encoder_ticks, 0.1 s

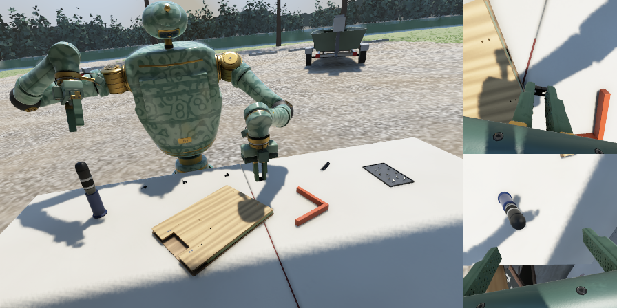R joints 88 67 -50 133 130 -129 -18, 439 -290 324, 42 0 -91, 75 56 35, 110. L joints 55 36 -42 95 107 -137 95, 516 253 87, -1 0 -100, -7 100 0, 15. Torso joints 280. Base. Camera 1225 80 534, -89 10 -44, 16 98 -9
3044,2806,1480,3557,3521,576,1846,110,2672,2456,1564,3132,3267,484,3128,15,280,0,0,2048

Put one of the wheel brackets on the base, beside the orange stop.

3044,2807,1481,3558,3522,576,1846,110,2705,2379,1557,3008,3175,536,3225,0,280,0,0,2048
